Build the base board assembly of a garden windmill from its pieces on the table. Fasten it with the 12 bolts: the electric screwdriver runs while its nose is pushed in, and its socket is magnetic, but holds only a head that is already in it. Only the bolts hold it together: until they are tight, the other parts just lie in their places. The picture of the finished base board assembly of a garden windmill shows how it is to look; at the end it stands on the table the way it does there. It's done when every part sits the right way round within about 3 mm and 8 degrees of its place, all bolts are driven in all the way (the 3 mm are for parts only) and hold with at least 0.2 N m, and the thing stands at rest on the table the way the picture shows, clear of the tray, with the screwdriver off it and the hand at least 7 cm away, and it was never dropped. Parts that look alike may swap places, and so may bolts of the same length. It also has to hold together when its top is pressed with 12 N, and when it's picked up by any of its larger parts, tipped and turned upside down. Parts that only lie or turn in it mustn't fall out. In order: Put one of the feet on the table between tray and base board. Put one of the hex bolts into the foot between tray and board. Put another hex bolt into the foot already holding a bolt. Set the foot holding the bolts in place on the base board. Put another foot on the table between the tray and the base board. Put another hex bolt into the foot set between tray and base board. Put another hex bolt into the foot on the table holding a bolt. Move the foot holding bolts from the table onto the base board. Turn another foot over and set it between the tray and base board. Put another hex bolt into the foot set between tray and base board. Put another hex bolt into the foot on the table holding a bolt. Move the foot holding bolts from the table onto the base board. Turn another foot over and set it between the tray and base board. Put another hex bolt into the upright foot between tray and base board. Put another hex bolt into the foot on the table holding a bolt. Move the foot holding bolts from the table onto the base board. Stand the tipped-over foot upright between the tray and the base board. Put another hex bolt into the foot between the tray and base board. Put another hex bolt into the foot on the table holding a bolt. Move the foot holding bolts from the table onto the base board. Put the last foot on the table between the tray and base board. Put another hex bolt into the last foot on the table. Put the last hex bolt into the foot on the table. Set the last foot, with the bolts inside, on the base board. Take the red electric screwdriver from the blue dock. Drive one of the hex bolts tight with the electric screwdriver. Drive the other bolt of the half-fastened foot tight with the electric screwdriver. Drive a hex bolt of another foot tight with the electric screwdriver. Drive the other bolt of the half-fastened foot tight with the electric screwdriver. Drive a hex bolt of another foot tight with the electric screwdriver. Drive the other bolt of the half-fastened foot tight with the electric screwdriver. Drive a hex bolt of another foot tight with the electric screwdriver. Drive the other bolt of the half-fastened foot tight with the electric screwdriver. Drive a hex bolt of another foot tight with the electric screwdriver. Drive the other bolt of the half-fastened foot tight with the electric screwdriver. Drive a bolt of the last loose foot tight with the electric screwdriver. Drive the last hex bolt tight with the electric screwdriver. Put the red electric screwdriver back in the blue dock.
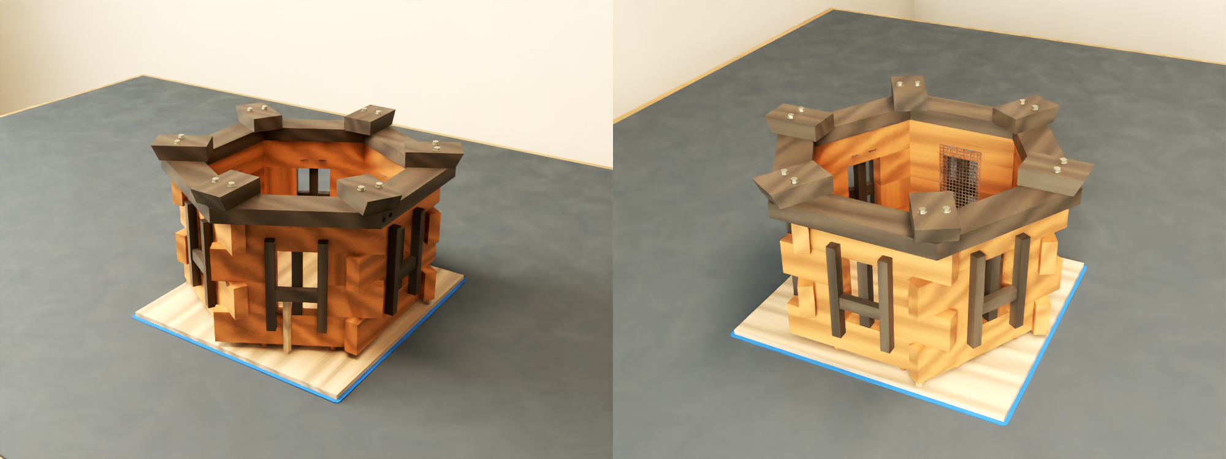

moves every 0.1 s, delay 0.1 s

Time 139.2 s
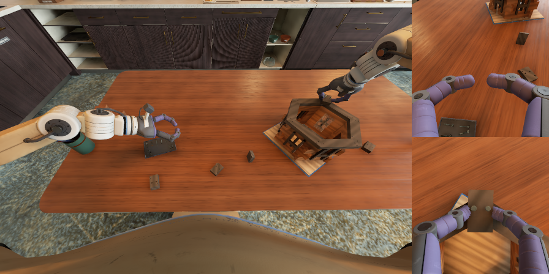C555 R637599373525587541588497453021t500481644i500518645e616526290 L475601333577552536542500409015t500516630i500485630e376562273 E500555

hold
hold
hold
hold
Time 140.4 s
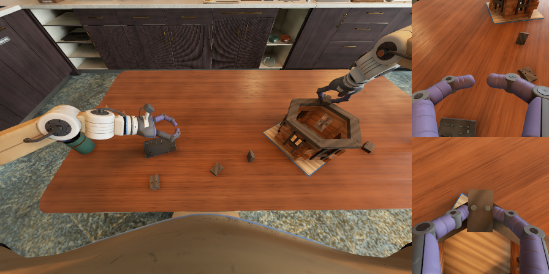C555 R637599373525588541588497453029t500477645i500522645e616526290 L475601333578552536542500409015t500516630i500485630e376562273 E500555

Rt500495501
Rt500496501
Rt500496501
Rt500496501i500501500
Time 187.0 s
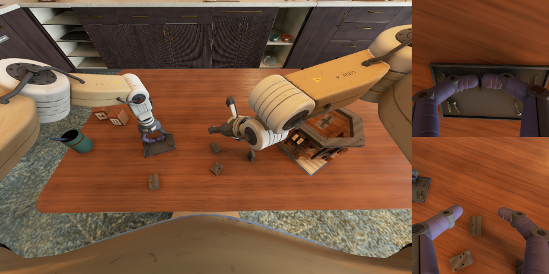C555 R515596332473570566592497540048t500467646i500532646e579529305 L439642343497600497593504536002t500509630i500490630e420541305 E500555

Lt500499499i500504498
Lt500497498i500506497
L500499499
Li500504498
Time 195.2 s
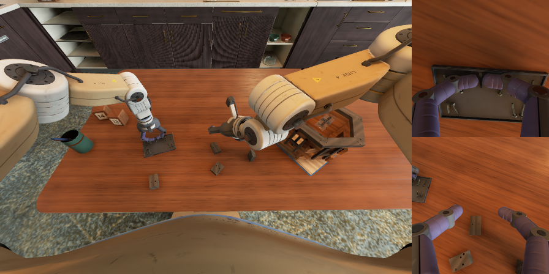C555 R515596332473570566592497540048t500467646i500532646e579529305 L439642344499600497591502541005t500511630i500490630e419542304 E500555

hold
hold
Lt500501501
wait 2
L501499499t500496500i500505500
Lt500495500
Li500505500
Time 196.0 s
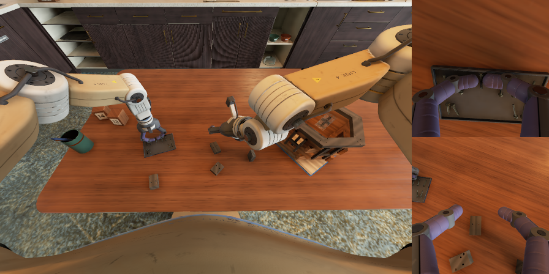C555 R515596332473570566592497540048t500467646i500532646e579529305 L439642345499600497591502541001t500509630i500492631e419542305 E500555

Lt500501500i500501500
Lt500500499i500503498
Lt500498498i500505497
hold
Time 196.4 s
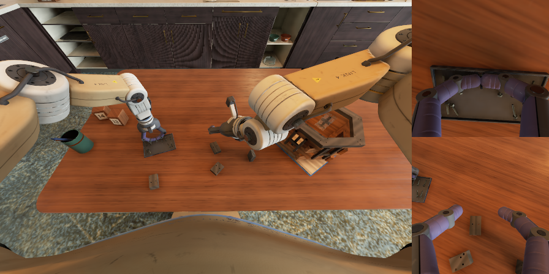C555 R515596332473570566592497540048t500467646i500532646e579529305 L439642344499600497591502541000t500508629i500494630e419542305 E500555

hold
hold
Lt500497499i500505498
Lt500496498i500506497
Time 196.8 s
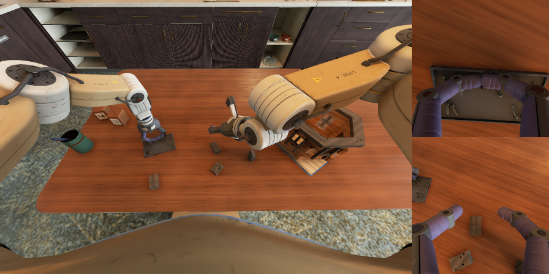C555 R515596332473570566592497540048t500467646i500532646e579529305 L439642344499600497591502541000t500508629i500494630e419542305 E500555

hold
Li500507496
Lt500496498
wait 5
L500495498
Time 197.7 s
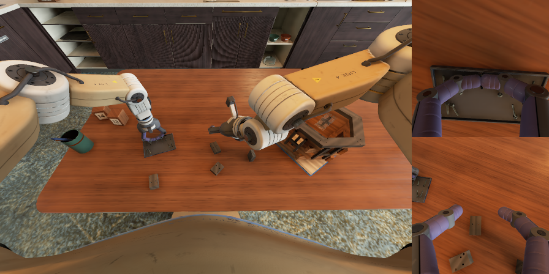C555 R515596332473570566592497540048t500467646i500532646e579529305 L439642345499600497591502541000t500508629i500494630e419542305 E500555

L500489499
L500484499e499496500
L500483498
L499487498
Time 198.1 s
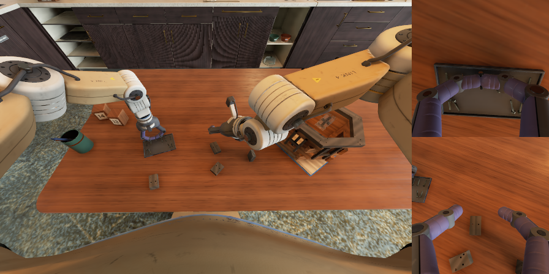C555 R515596332473570566592497540048t500467646i500532646e579529305 L439639345499600498591502541000t500507629i500494630e417540304 E500555

hold
hold
hold
hold
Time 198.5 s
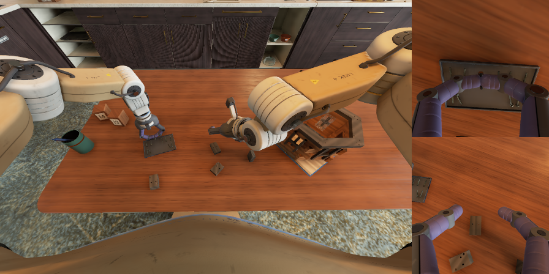C555 R515597332473570566592497540048t500467646i500532646e579530305 L439637345499600497591502541000t500507629i500494630e417540304 E500555

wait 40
R501497498 L501496498
R501494498 L501492498
R502489498e502485498 L502489498500497500500
R503482498e502474496 L505488498501491499500
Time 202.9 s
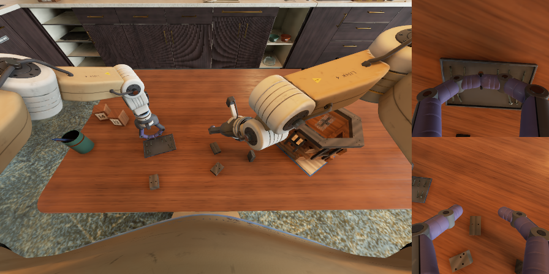C555 R516595332473570566592497540048t500467646i500532646e579527305 L439635344499600497591502542000t500507629i500494630e416538304 E500555

R503475499e503466493 L509490497501485497500
R503469499e505459489 L511492497501479495500
R502467498e505458486 L512495496501476494500
R502470498e504463485 L513497496501474494500
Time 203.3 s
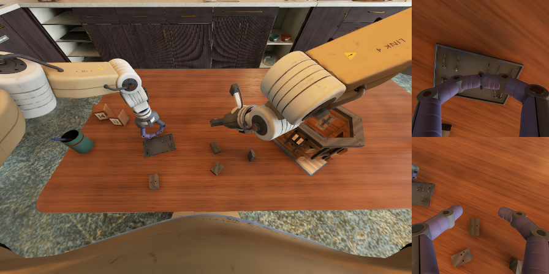C555 R517583332473570566592497540048t500467646i500532646e580510301 L443631344505600500576496565000t500507629i500494630e413538303 E500555

R501477498 L515498496501474494500
R502485499e505486493 L516498497500474494500
R502491499 L517499497500474493500
L517498498499474493500
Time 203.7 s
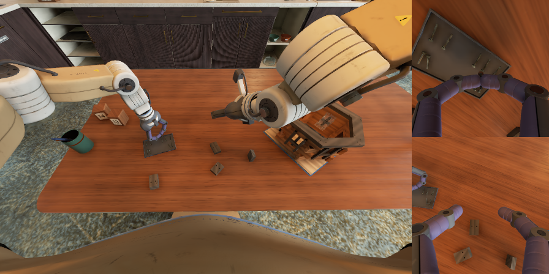C555 R517576332473570566592497540048t500467646i500532646e581502297 L450631343513599504546491588000t500507629i500494630e410541302 E500555

L515497497499474493500
L515497497498474492500
L515498496498474492500
L515498497497474492500
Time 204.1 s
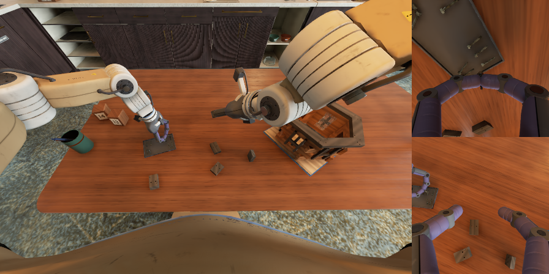C555 R517576332473570566592497540048t500467646i500532646e581501297 L457631342521597508509490599000t500507629i500494630e407545301 E500555

L515498497497474492500
L515497497496475491500
L514497498496475491500
L515497497495475491500
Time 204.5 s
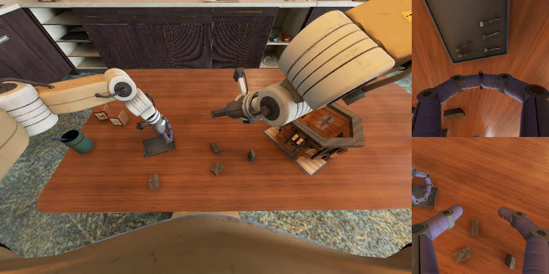C555 R517576332473570566592497540048t500467646i500532646e581501297 L464630342529595512472496596000t500507629i500494630e405549300 E500555

L515497497495475491500
L516497496494476491500
L515498497494476491500e500508498
L515498497493476490500
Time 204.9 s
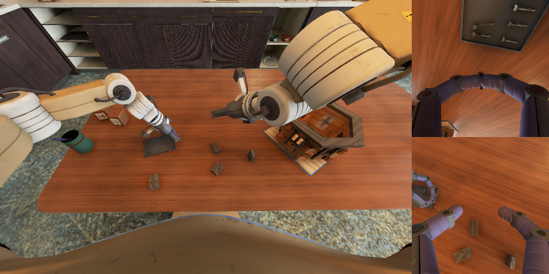C555 R517576332473570566592497540048t500467646i500532646e581502297 L470630341536592516441509580000t500507629i500494630e405553298 E500555

L515498496493476490500
L515498496492476490500
L515498496492477490500
L515498496491477489500
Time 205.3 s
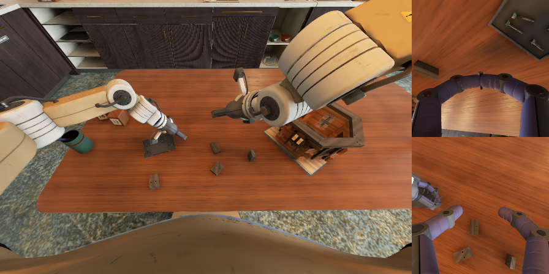C555 R517576332473570566592497540048t500467646i500532646e581502297 L477629341543588520420527554000t500507629i500494630e404558297 E500555

L515498497491477489500
L515498497491477489500
L515498497491477489500
L515497497490478488500
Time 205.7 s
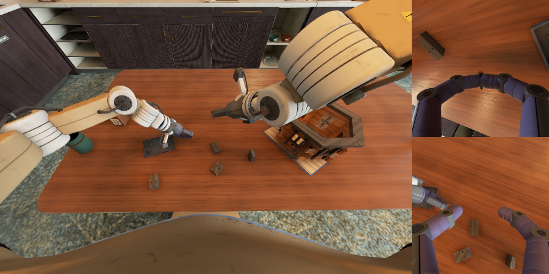C555 R517576332473570566592497540048t500467646i500532646e581502297 L483629340549584524413545521000t500507629i500494630e404564294 E500555

L515497497489478488500
L516498497489479488500
L516499496489479489500
L516498496488479488500
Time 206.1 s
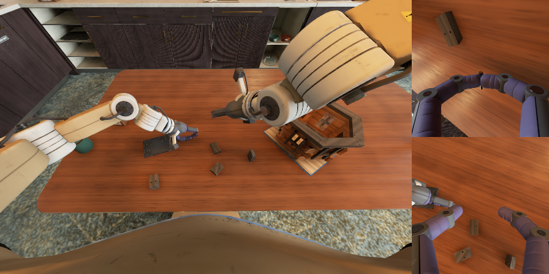C555 R517576332473570566592497540048t500467646i500532646e581502297 L489628340555579527421559486000t500507629i500494630e405570292 E500555

L515497497488480488500
L515498497488481488500e504511496
L515498496487480487500
L515498496487481487500
